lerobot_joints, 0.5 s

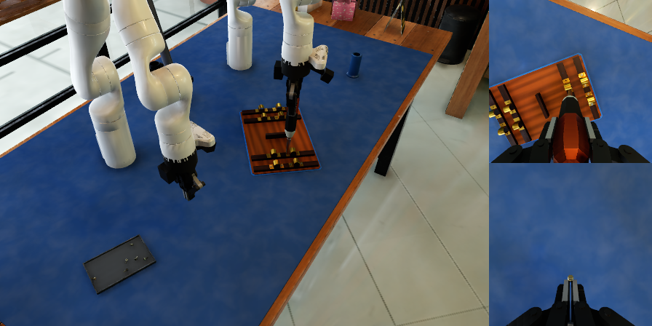R joints -12 21 2 124 -7 35 99, 392 -395 872, 2 5 -100, 98 -20 1, 2. L joints 44 39 4 70 -1 70 119, 486 -46 961, 2 1 -100, 35 -94 0, 30. Camera 875 -877 1617, -40 60 -70, 83 55 0
{"right_j1.pos": -12.3, "right_j2.pos": 21.4, "right_j3.pos": 2.4, "right_j4.pos": 123.5, "right_j5.pos": -7.1, "right_j6.pos": 34.8, "right_j7.pos": 98.7, "right_grip.pos": 2, "left_j1.pos": 43.9, "left_j2.pos": 39.2, "left_j3.pos": 3.7, "left_j4.pos": 69.8, "left_j5.pos": -1.2, "left_j6.pos": 70.2, "left_j7.pos": 119.0, "left_grip.pos": 35}

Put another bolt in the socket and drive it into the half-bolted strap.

{"right_j1.pos": -17.4, "right_j2.pos": 25.0, "right_j3.pos": -8.9, "right_j4.pos": 121.4, "right_j5.pos": -22.8, "right_j6.pos": 34.7, "right_j7.pos": 104.6, "right_grip.pos": 0, "left_j1.pos": 44.0, "left_j2.pos": 39.0, "left_j3.pos": 3.7, "left_j4.pos": 70.0, "left_j5.pos": -1.1, "left_j6.pos": 70.0, "left_j7.pos": 118.9, "left_grip.pos": 0}
